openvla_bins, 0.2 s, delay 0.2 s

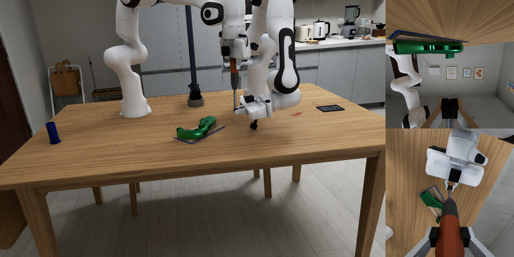R 176 -264 1157, 7 92 38, 34 34 -88, 30. L 197 -79 1234, -97 23 -1, 10 37 -92, 3. Camera 519, -7 -92 -38

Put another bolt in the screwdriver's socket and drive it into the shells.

127 129 129 128 128 128 0 128 128 128 128 128 128 0
